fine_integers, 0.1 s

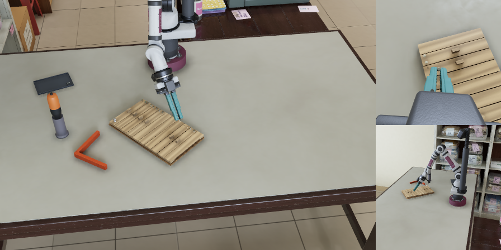R 454 3 73, 50 26 -83, 36 -93 -7, 6. Camera 1654 -99 1130, -73 8 -67, 12 99 -1
45367,315,7266,-28048,-4995,-8306,588

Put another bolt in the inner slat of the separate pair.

45254,2876,5268,-27566,-7585,-8347,6
